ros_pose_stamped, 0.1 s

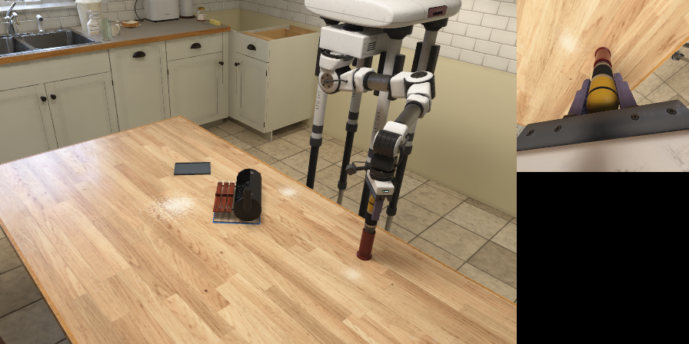R 598 468 168, 0 0 -100, -65 -76 0, 36. Base. Camera 1571 998 891, -60 -63 -50, -74 67 4
pose: {position: {x: 0.5978, y: 0.4680, z: 0.1682}, orientation: {x: -0.938, y: 0.346, z: 0.000, w: 0.001}}
gripper: {position: 0.0359}
base: {forward: 0.0000, left: 0.0000, turn_left: 0.000}

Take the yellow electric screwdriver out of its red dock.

pose: {position: {x: 0.5978, y: 0.4681, z: 0.1752}, orientation: {x: -0.938, y: 0.346, z: 0.000, w: 0.000}}
gripper: {position: 0.0000}
base: {forward: 0.0000, left: -0.0002, turn_left: 0.000}
